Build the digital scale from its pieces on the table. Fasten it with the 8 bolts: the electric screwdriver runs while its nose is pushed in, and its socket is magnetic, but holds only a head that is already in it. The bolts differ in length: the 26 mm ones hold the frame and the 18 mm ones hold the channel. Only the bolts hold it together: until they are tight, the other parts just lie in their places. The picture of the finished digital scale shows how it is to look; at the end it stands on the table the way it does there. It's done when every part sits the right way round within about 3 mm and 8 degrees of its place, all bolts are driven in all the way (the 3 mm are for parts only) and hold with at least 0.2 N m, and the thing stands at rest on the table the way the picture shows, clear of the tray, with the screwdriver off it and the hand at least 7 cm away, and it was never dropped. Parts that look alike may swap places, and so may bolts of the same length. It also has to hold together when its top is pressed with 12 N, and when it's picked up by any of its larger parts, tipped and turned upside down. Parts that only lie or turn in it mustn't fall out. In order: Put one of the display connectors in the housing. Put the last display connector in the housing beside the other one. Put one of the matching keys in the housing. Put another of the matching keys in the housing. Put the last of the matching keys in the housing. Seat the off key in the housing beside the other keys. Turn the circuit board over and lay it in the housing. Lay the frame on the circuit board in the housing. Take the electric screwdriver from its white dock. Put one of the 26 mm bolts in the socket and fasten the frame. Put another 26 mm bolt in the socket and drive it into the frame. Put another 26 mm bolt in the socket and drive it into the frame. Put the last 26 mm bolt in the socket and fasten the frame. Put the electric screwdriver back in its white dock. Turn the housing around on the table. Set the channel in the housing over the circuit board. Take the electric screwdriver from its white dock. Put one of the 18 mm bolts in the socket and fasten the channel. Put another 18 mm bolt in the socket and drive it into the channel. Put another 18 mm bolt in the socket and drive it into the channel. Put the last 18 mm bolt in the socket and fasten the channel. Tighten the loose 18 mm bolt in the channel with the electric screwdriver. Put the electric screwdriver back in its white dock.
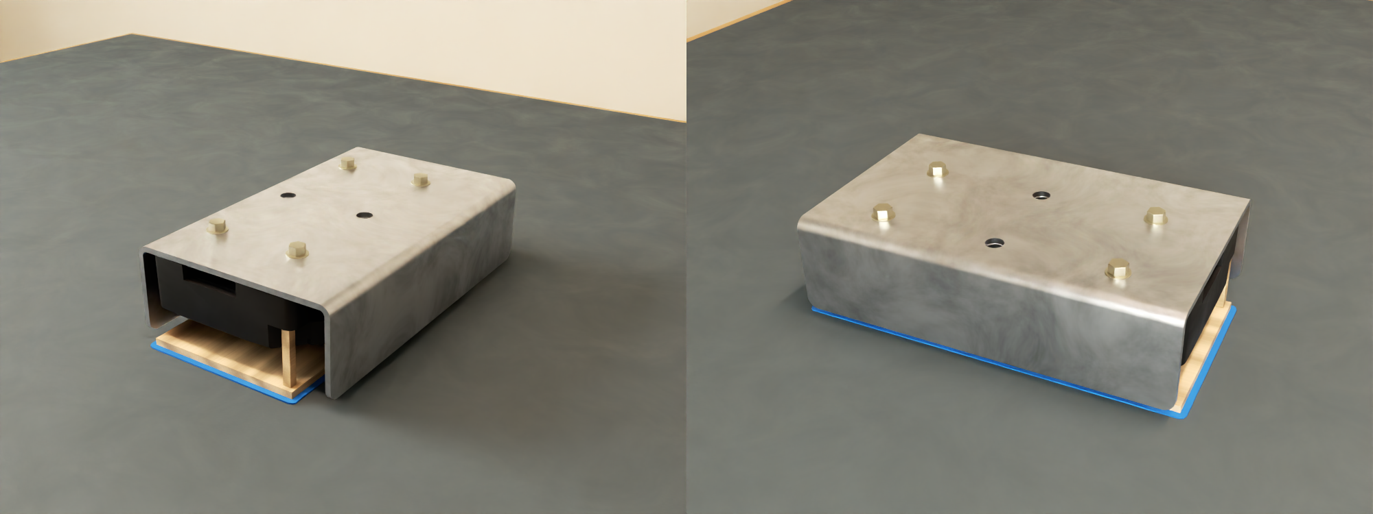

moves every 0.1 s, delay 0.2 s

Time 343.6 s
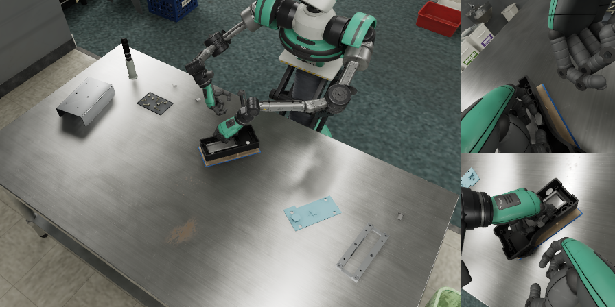C551 R500803567583554515470566431015t517526606i517569608m506543574r490540566l478539560e485788655 L497823538499599514596497528014t517474606i517433607m506457574r490460566l479461560e606771542

L500502500i499499501
hold
L501504500
L500505500
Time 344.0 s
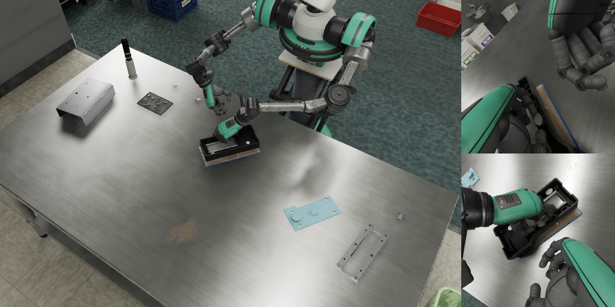C551 R500803567583554515470566431015t517526606i517569608m506543574r490540566l478539560e485788655 L497823538499599514596497528013t517474606i517433607m506457574r490460566l479461560e605771542

Li499498501
L500502500i499498501
hold
hold
Li499497502
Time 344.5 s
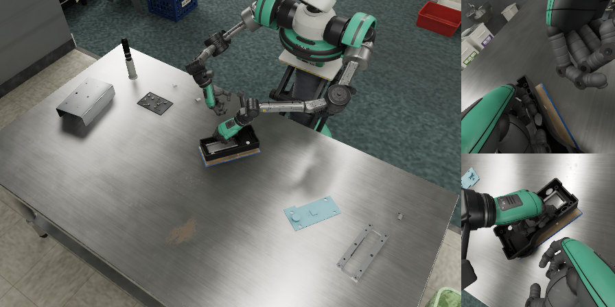C551 R500803567583554515470566431015t517526606i517569608m506543574r490540566l478539560e485788655 L497824538499599514596497528013t517474606i517433607m506457574r490460566l479461560e605772543

hold
hold
hold
hold
Li499497502
Li499496502
hold
hold
Li499497502
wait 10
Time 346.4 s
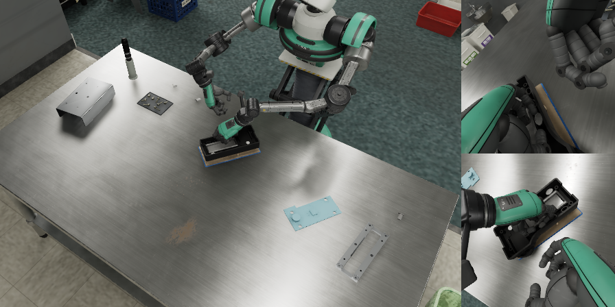C551 R500803567583554515470566431015t517526606i517569608m506543574r490540566l478539560e485788655 L497824538499599514596497528014t517474606i517433608m506457574r490460566l479461560e605772543

hold
hold
hold
hold
hold
hold
hold
hold
Li499497503
hold
hold
Li499497502
hold
hold
hold
Li499497501
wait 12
Li499496501
hold
hold
Li499497502
hold
hold
hold
Lt500502500i499496502
Lt499505500i498491502
hold
Li498490501
